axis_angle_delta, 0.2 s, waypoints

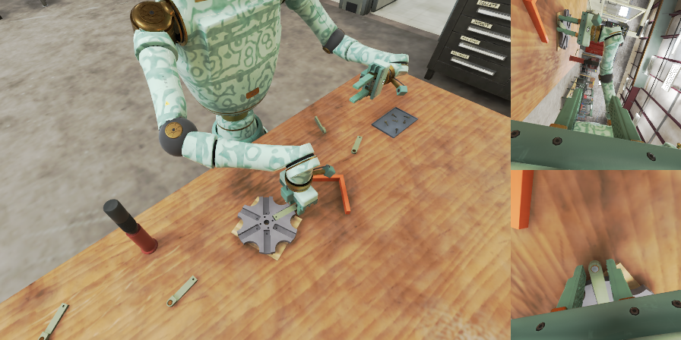R 557 -168 27, 0 2 -100, 99 -17 0, 31. L 452 181 190, 0 -100 0, 0 0 100, 40. Base. Camera 817 -473 712, -51 34 -79, 63 77 -7

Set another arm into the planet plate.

right position: -0.1 0.0 0.1; rotation: -0.52 0.85 0.03 0.5; gripper: 3.1
left position: 0.0 -0.1 0.0; rotation: -0.40 -0.91 0.05 0.2
